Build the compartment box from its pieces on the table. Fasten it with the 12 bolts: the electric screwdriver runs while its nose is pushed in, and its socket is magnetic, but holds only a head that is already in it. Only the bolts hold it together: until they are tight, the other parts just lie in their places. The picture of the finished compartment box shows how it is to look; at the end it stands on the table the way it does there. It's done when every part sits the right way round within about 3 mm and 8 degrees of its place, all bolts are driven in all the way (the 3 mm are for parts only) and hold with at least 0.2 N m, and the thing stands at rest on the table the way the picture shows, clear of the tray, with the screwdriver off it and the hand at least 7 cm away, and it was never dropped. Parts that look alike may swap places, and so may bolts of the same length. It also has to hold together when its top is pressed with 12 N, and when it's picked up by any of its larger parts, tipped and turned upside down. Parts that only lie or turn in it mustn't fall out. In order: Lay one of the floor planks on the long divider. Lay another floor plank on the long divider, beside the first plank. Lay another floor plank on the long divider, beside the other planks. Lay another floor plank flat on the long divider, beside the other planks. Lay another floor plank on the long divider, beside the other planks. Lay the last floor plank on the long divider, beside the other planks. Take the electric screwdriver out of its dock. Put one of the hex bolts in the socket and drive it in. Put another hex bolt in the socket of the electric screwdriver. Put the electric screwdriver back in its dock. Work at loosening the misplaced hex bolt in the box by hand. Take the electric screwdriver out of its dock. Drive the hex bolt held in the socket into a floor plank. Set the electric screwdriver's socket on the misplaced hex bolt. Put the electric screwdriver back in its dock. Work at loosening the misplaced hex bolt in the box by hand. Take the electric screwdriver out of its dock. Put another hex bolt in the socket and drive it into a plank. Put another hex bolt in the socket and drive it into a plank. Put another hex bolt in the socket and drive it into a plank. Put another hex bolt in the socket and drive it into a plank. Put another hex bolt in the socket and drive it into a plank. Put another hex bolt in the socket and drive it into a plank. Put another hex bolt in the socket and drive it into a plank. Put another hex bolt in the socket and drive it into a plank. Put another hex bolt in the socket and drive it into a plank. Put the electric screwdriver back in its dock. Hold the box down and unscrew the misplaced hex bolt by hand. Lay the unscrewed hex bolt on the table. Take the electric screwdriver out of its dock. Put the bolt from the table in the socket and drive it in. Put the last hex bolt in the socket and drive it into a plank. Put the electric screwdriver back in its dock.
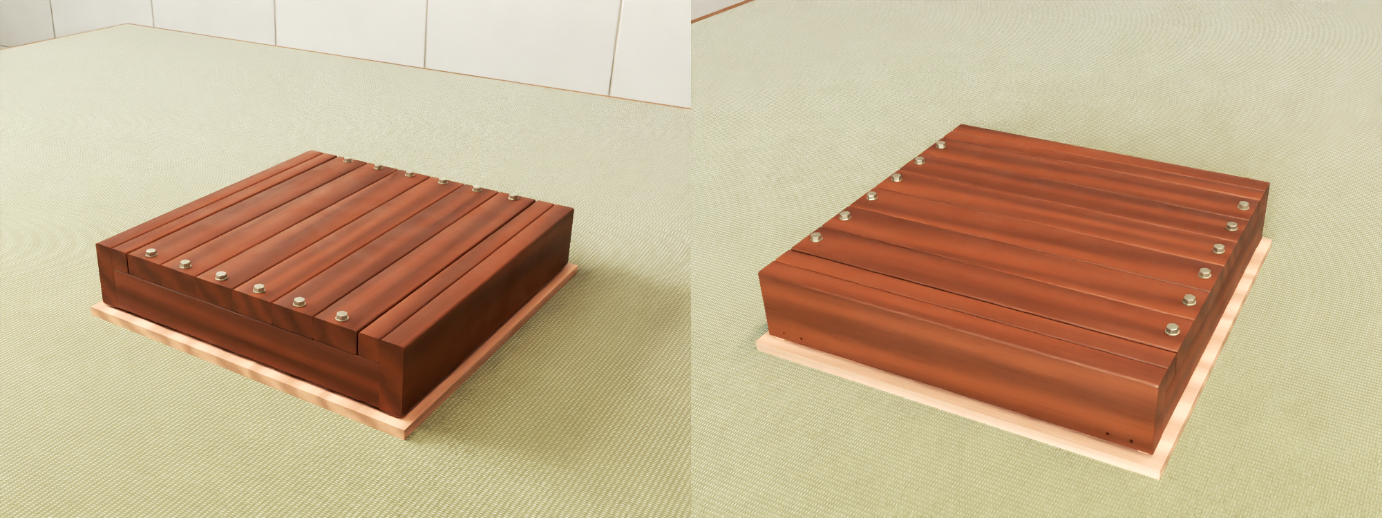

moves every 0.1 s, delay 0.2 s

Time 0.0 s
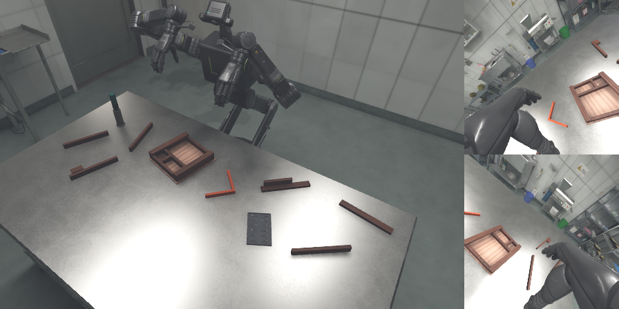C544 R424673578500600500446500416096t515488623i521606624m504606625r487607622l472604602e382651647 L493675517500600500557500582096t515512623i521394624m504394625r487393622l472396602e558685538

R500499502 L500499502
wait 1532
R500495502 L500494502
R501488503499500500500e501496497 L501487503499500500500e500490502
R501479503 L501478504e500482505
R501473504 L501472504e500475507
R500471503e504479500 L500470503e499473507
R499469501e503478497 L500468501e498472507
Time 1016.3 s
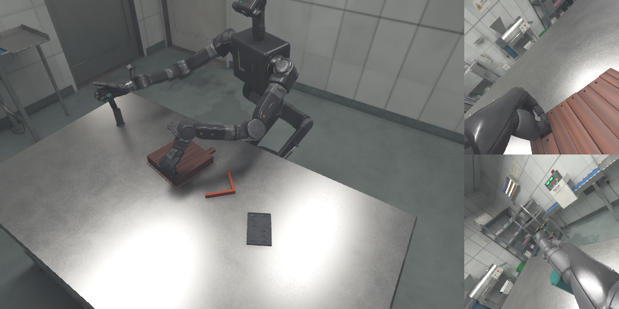C544 R337717574460512409408502540000t564596580i523581604m505584611r487578606l468568591e426725668 L431755484500600500573500568000t516464624i517449623m507455570r490458562l478459556e523724524

Li501499500
Lt500499500i499500500
Lt500499500i499499500m500500501r500500501
Lt499499500m500501504r500501503l500501503
Lt499500500i500499500r500501503l500501504
Lt499501500i500498500l500501503
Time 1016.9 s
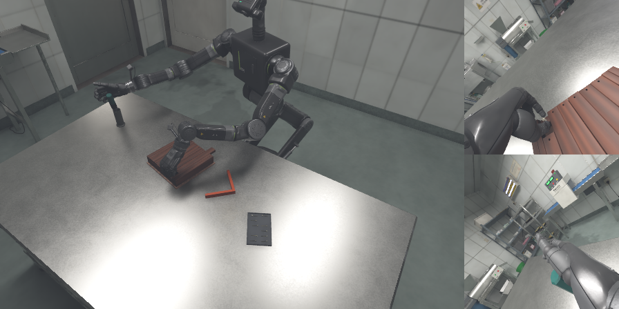C544 R338717574461512409408502540000t564596580i523581604m505584611r487578606l468568591e426725668 L431755483501600500573500569003t516466624i516441625m507455571r490458563l478459556e523724523

hold
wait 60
L501497500
L501494500
L501492500
L501490501
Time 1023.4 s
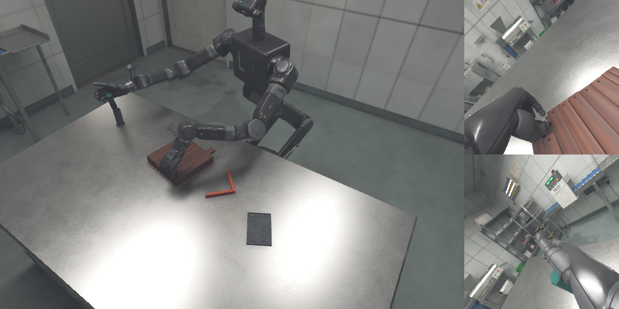C544 R338717574460512409408502540000t564596580i523581604m505584611r487578606l468568591e426725668 L431755483501600500573500569005t515467624i516439625m507456574r490459566l478461559e523723523

L501486501
L501485500
L501487499
L501491500
L501495500
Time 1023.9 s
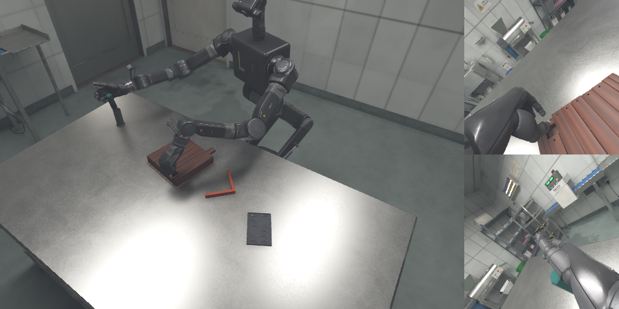C544 R338717574460512409408502540000t564596580i523581604m505584611r487578606l468568591e426725668 L431749483501600500573500569005t515467624i516439625m507456574r490459566l478461559e522722523

hold
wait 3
Lt500501500i500498500
Lt500509502i499488503
Lt499525502i498472502
Lt500535500i499464499
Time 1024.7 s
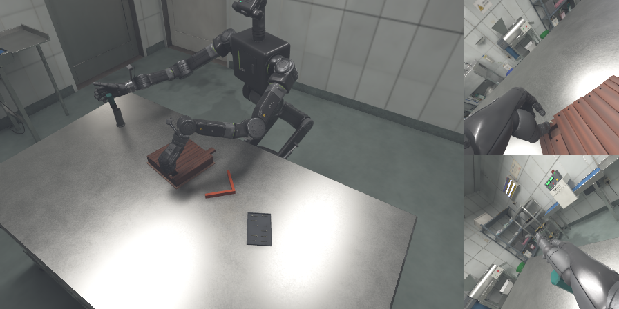C544 R338717574460512409408502540000t564596580i523581604m505584611r487578606l468568591e426725668 L431748483501600500573500569005t515468624i516439625m507456574r490459566l478461559e522721522

Lt501534497i501470496
Lt501522496i501483496
hold
hold
hold
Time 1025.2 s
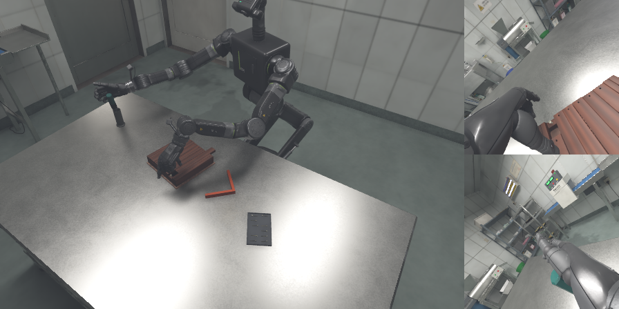C544 R338717574460512409408502540000t564596580i523581604m505584611r487578606l468568591e426725668 L431748483501600500573500569070t515510624i515395624m507456574r490459566l478461559e522721522

L501499500500501500500t500492502i500503501
L501500500500505500500t500486502i500508502
L501502500500511500500t500485500i500511502
L502504499500516500500t500488495i500512499
L502504499500519501500t500490489i500511494
L502504499500519501500t500489484i500510488
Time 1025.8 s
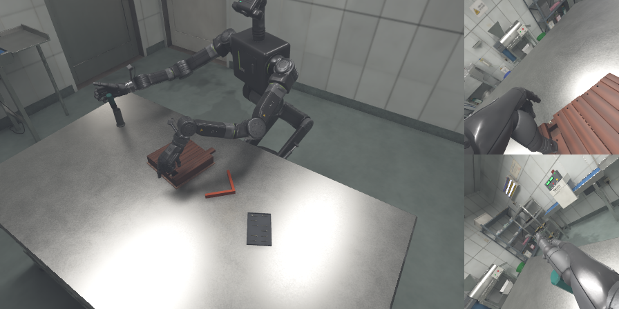C544 R338717574460512409408502540000t564596580i523581604m505584611r487578606l468568591e426725668 L431748483501600500578499563055t516499625i515403626m507456574r490459566l478461559e523721522

L502505499500519501500t501491487i501511484
L501506499500516500500t501489492i501510488
L501506500500513500500t501490497i501510494
L501507501501508500500t501489499i501510499
L502507500i501512500
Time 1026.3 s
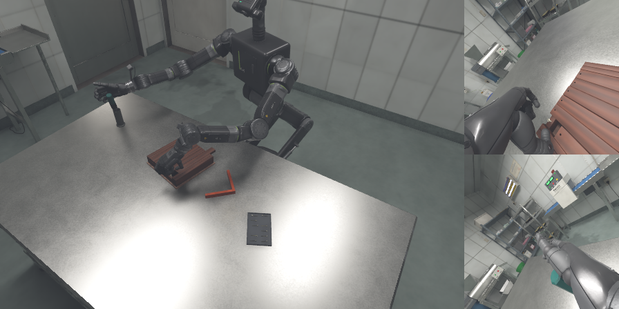C544 R338717574460512409408502540000t564596580i523581604m505584611r487578606l468568591e426725668 L431752482500600499594500535028t517482607i516423609m507456574r490459566l478461559e525720520

L501506500t500495500i501511500
L501504500t500497500i501505500
Lt500495500i500503500
Lt500503500i501503499
Lt500501499i501506498m500500497r500500498l501500498
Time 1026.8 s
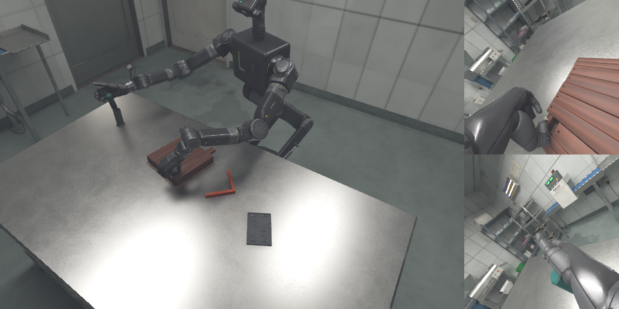C544 R338717574460512409408502540000t564596580i523581604m505584611r487578606l468568591e426725668 L431755482501600500596499528008t517470606i518439608m507456574r490459566l478461559e525721520

Lt500498498i501506497r500500497
Lm500500497r500500497l501500497
Li500502500m500500497r500500497
Lt500497499i500502500m500500497r500500497l500500498
Lt501498500m500500497r500500497l500500498
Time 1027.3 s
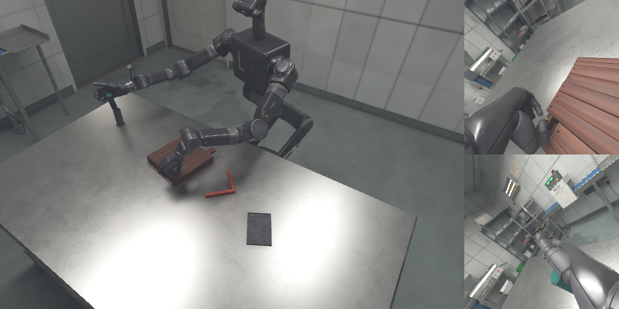C544 R338717574460512409408502540000t564596580i523581604m505584611r487578606l468568591e426725668 L431755482501600500596499528002t517467605i519445605m507456571r490459563l479461557e525721520

Lt500501502i499495502m499500506r500500505l500500504
Lt500500502
L501499501i499496502
hold
hold
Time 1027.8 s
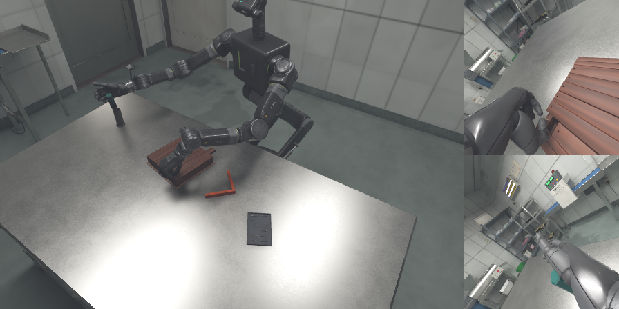C544 R338717574460512409408502540000t564596580i523581604m505584611r487578606l468568591e426725668 L431755482501600500596499528001t518466606i519442607m506456573r490460565l479461559e525721520

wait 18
L501500500499501500500
L501502500
L500503500
L500502501500500501500
L500501501
